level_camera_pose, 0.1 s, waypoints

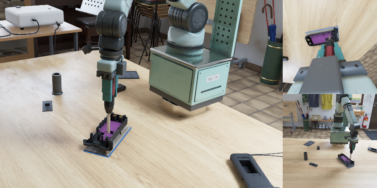R -72 453 1003, 0 100 0, -33 0 -94, 30. Camera 1405, 2 40 91, 100 -6 0
R482613501500600500467500406030

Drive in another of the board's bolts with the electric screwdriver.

R477612510501600500466500406000
